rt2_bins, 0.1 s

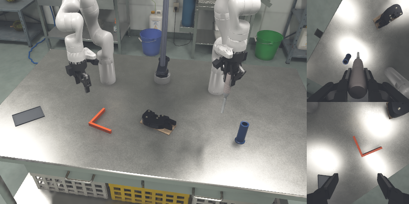R 431 -323 231, 1 0 -100, 67 75 0, 85. L 425 329 334, -1 2 -100, -80 -60 -1, 30. Camera 1390 158 978, -76 -12 -64, -15 99 0

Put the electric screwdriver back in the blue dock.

0 128 128 128 128 128 128 0 132 145 127 128 128 128 194
